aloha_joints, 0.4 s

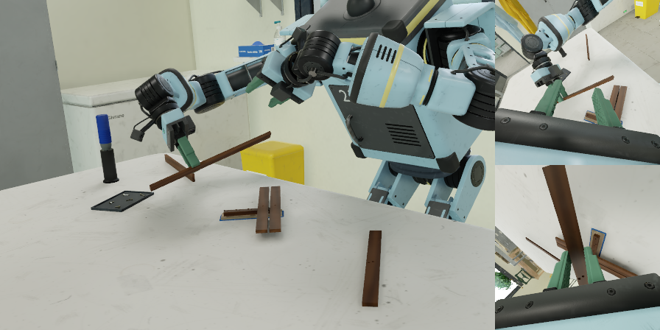R joints 101 29 -63 73 101 -76 59, 620 -91 129, -1 65 -76, -38 -70 -60, 23. L joints 104 42 -61 100 124 -59 -87, 517 50 281, -6 -91 -41, -73 32 -61, 50. Torso joints 356. Base. Camera 1343 1047 453, -59 -77 -24, -78 63 -8
[1.820, 0.734, -1.060, 1.749, 2.169, -1.022, -1.522, 0.46, 1.767, 0.509, -1.096, 1.273, 1.761, -1.323, 1.026, 0.21, 0.356, 0.000, 0.000, 0.000]

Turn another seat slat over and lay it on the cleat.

[1.448, 0.749, -0.830, 1.772, 2.376, -0.874, -1.893, 0.46, 1.575, 0.565, -0.917, 1.463, 1.980, -1.120, 1.163, 0.00, 0.356, 0.000, 0.000, 0.000]
